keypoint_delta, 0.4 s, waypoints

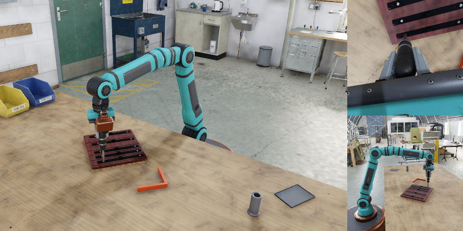R -291 688 1224, 0 100 0, 93 0 37, 32. Base. Camera 858, 2 43 90, 100 -5 0

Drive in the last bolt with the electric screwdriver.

R499493501531499511472499487
